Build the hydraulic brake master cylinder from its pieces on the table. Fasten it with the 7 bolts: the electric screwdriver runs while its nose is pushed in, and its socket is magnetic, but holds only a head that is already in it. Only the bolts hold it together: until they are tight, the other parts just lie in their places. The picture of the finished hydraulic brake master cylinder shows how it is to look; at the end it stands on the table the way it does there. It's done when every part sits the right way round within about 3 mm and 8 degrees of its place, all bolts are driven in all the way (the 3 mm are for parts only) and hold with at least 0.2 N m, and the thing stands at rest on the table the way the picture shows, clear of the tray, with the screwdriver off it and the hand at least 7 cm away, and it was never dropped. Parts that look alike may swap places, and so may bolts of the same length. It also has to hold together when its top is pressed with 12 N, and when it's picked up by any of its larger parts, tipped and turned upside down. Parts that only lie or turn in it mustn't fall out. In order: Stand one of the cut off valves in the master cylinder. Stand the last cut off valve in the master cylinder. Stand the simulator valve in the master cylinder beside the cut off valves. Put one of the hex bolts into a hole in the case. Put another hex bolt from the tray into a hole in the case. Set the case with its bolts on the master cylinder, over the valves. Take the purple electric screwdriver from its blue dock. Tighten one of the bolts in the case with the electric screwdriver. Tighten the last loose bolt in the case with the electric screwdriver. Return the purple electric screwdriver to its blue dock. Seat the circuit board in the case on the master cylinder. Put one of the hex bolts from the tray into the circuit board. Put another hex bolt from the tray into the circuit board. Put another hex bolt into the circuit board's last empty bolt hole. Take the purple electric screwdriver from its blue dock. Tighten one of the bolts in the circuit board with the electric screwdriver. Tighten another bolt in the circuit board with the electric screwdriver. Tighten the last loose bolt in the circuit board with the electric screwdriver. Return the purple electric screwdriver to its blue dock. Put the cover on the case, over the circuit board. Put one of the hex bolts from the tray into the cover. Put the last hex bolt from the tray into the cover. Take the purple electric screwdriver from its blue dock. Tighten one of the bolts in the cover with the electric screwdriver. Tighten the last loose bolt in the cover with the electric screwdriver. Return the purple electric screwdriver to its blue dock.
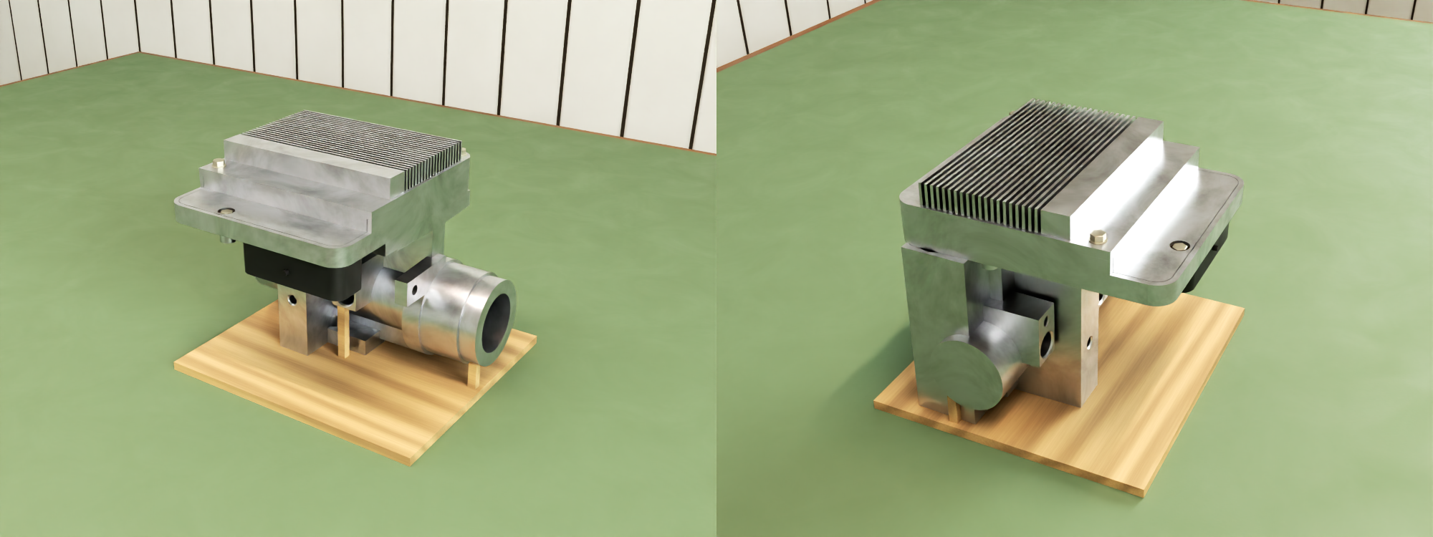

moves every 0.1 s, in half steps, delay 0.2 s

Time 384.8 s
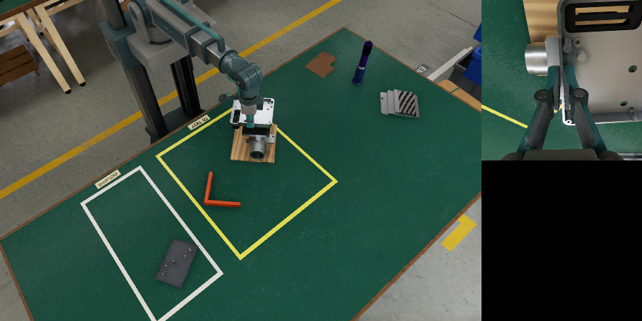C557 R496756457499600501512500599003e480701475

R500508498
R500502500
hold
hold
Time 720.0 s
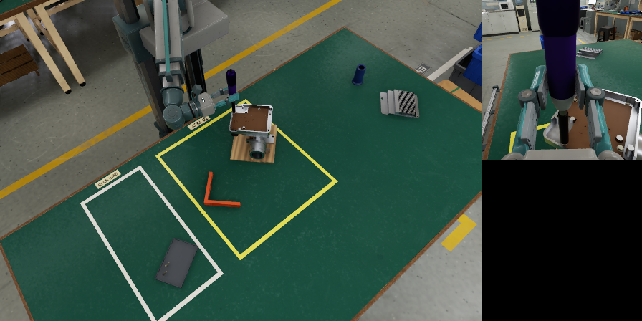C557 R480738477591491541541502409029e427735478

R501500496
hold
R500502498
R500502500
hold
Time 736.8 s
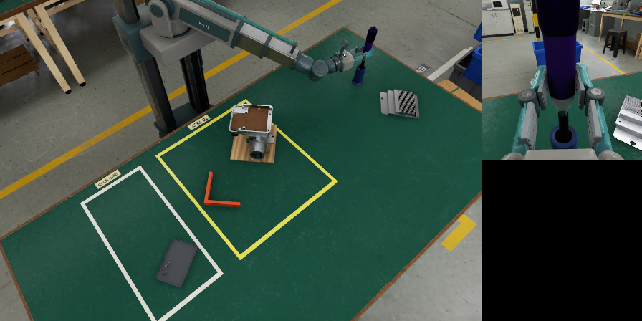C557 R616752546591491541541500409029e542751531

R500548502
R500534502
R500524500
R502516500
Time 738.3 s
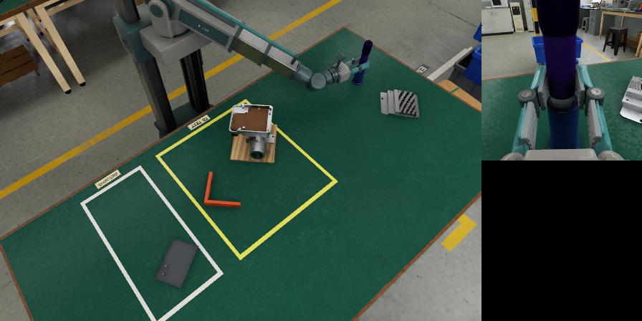C557 R616768546591490541541500409029e543764531

R500504500
R500498500
R498498500
hold
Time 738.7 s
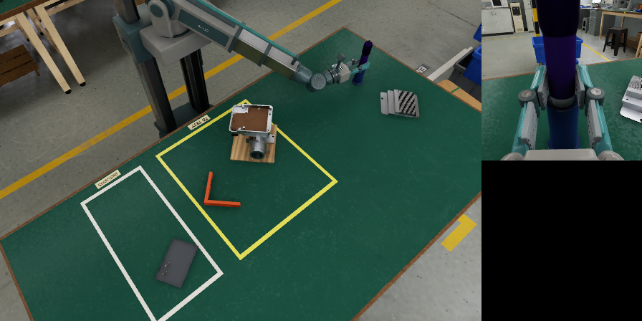C557 R616769546591490541541500409029e543764531

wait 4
R498500502500500500519
hold
hold
R500502500
hold
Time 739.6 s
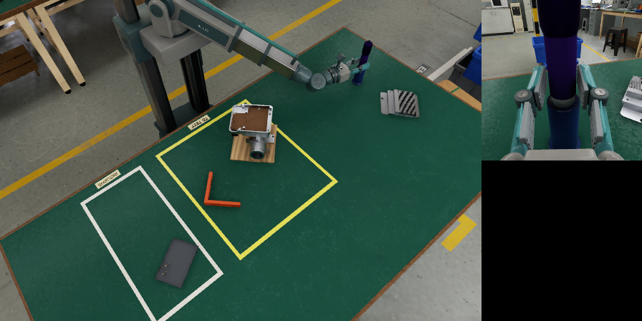C557 R616769546591490541541500409042e543764531

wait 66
R498500498
R487502494
R473502487
R451502477
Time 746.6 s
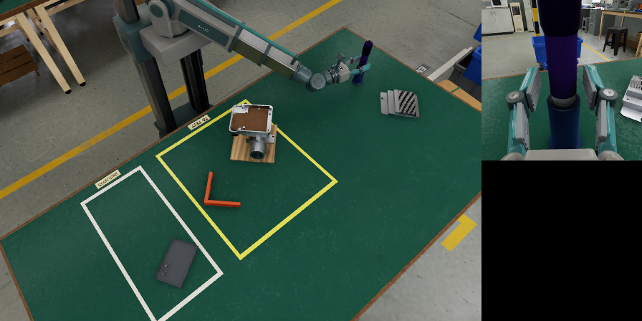C557 R616769546591490541541500409048e543764531

R436498466
R440478463498498502500
R456450464494496503500
R480414471491492506500
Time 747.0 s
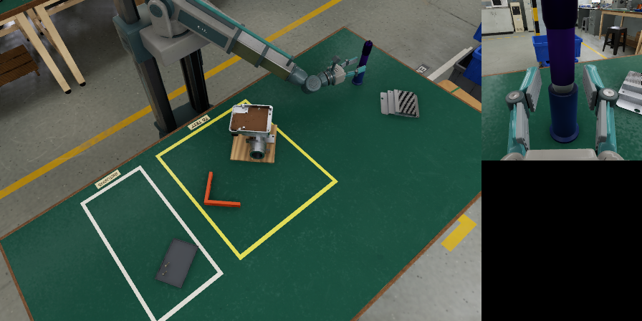C557 R610769543591490541541500409048e537764529

R500388478489490508500
R511370486490490510500
R518364490490490510500
R525368491488488511500
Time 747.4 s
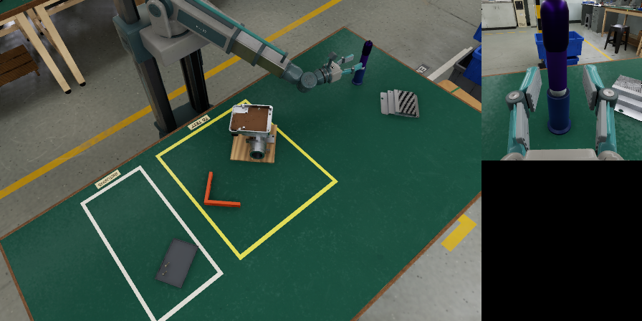C557 R604761539590493544543498410048e532752523

R535374489484486511500
R546394485479480516500
R557418479473478520500
R564450471472474522500
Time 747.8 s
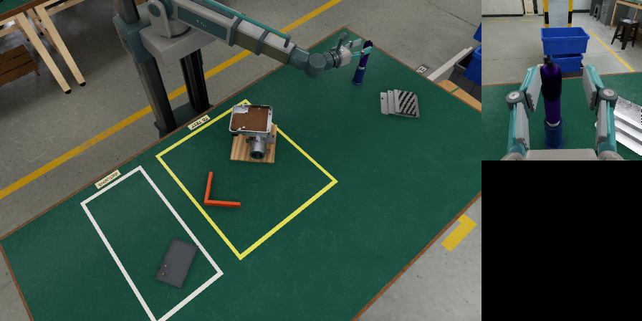C557 R608737537586503550550494414048e537730519

R567478467470472522500
R566506465470472522500
R564526465470472524500
R563548467470472524500
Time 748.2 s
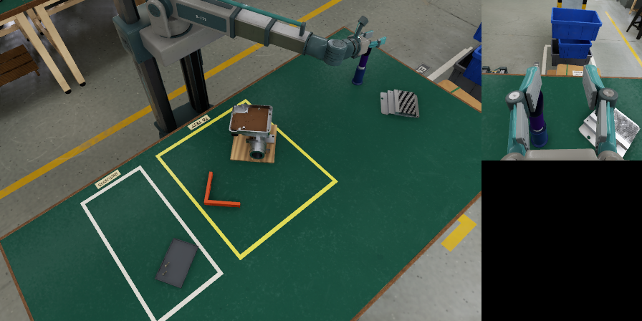C557 R618726533577521560563489423048e552713510

R563564469468472525540
R565578469468472525540
R567588467468472525540
R565594467468472525540
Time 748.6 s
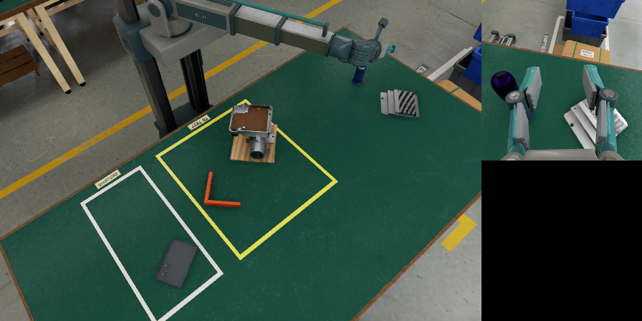C557 R627730528565539565574486434048e570708501

R563596469468472525540
R563596469468472525540
R565596469468472525533
R565594467468472525500
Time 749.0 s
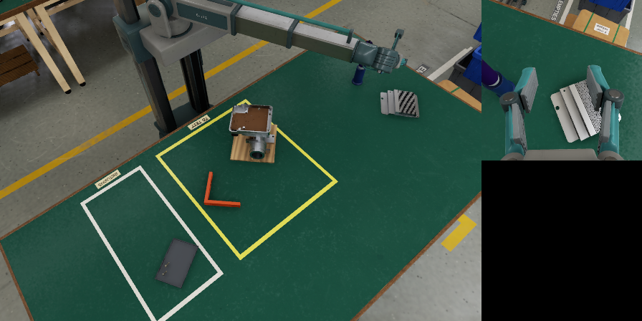C557 R639746522546561565586487451063e590711496

R563592465468472525500
R563586465468472523500
R561580466470474522500
R550568474475478519500
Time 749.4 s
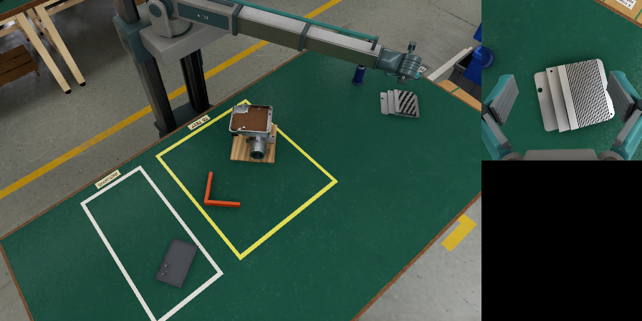C557 R650762517527576559594492467096e611717494

R537552481482486514500
R520532488489492508500
hold
hold
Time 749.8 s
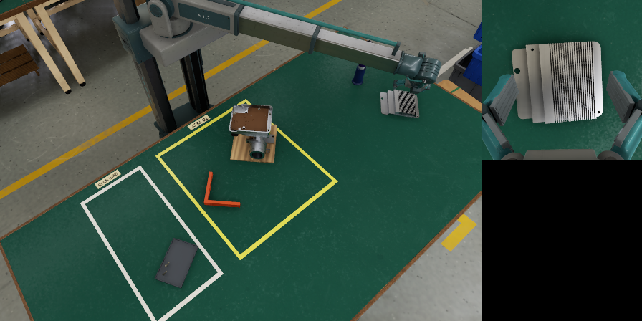C557 R658774513510586550598499481096e629723494

hold
hold
hold
hold
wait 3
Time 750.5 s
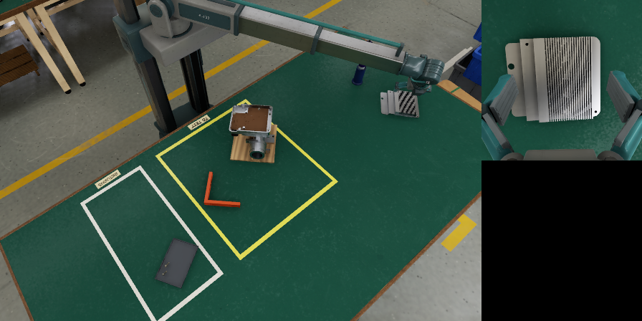C557 R659775512508587548598500482096e631724494

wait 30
R500502500496500501500
R502508500489500504500
R504516497477500509500
R503526495467498510500
R505530493460496512500
R502532491456496513500
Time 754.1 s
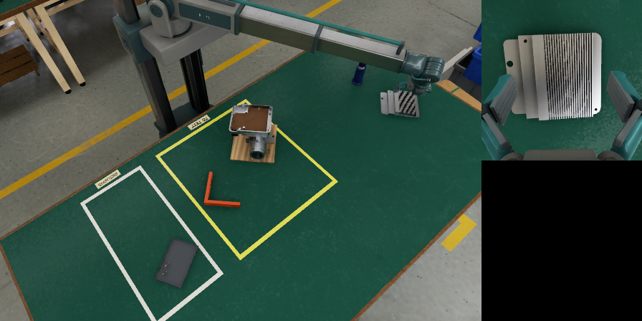C557 R660776512507590543598501482096e632724496

R502532491456496515500
R503534493456498515500
R501538496460498512500
R500542500469498510500
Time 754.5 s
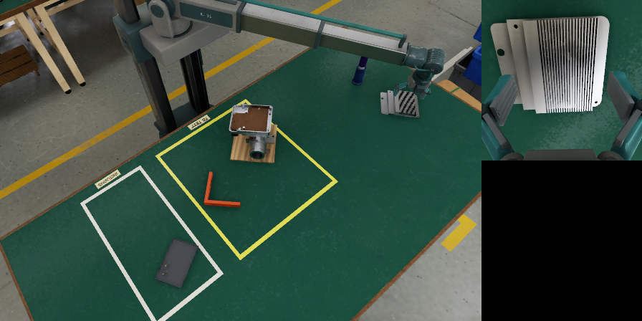C557 R660782511499598522598505483096e636725506

R496542501
R496540499
R498532498496500501500
R498520498
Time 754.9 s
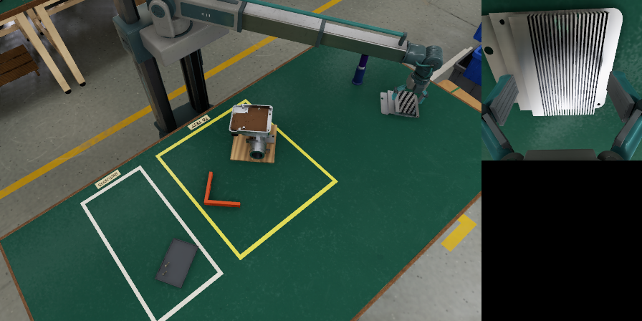C557 R660789510492600503598508483096e640730515

hold
hold
R500500500500500500460
R500500500500500500460
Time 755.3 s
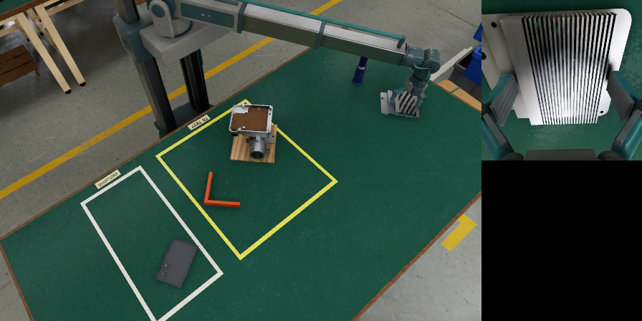C557 R660792510492600502598508483096e640733515

R500500500500500500460
R500500500500500500460
R500500500500500500490
R500500500500500500490
R500500500500500500490
